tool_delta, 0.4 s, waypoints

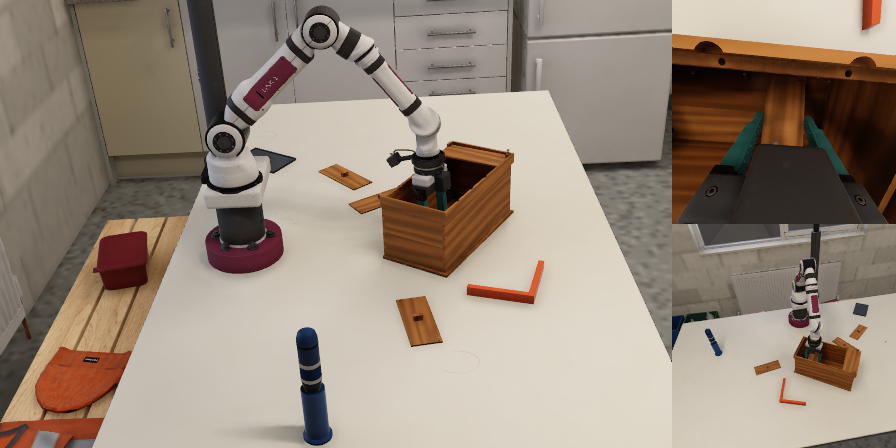R 142 918 1581, 6 100 -3, -59 1 -81, 58. Camera 975, -4 49 87, 100 8 0

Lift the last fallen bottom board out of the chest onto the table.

R502499495500491500489
